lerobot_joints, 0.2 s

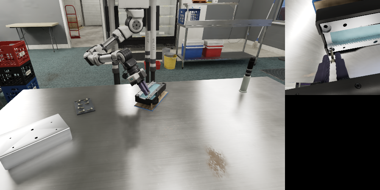R joints 77 59 -91 122 73 -73 -17, 690 26 98, 28 49 -83, -86 52 1, 14. Torso joints 673. Base. Camera 1500 -92 520, -88 10 -47, 12 99 -1
{"j1.pos": 77.2, "j2.pos": 58.6, "j3.pos": -91.2, "j4.pos": 122.1, "j5.pos": 72.6, "j6.pos": -72.7, "j7.pos": -17.4, "grip.pos": 12, "t1.pos": 672.9, "forward.pos": 0.0, "left.pos": 0.0, "turn_left.pos": 0.0}

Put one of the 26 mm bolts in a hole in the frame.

{"j1.pos": 76.7, "j2.pos": 58.8, "j3.pos": -91.2, "j4.pos": 121.4, "j5.pos": 73.0, "j6.pos": -73.2, "j7.pos": -17.2, "grip.pos": 8, "t1.pos": 672.9, "forward.pos": 0.0, "left.pos": 0.2, "turn_left.pos": 0.0}
